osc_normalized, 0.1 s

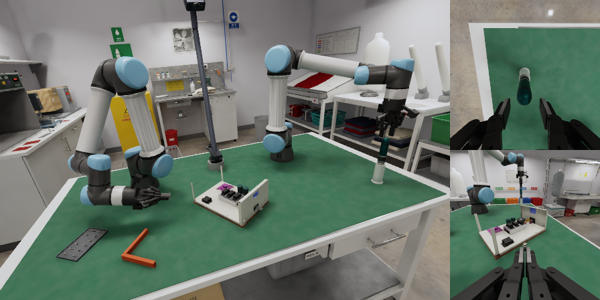R 385 -312 876, 17 97 -19, 98 -17 0, 2. L 506 672 1013, 0 0 -100, 0 -100 0, 48. Camera 1167 -251 1360, -89 24 -38, 29 95 -8

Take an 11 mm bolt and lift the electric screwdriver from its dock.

[0.000, 0.000, 0.000, 0.000, 0.000, 0.000, 1.00, -0.001, 0.003, -0.075, 0.000, 0.000, 0.000, -0.13]
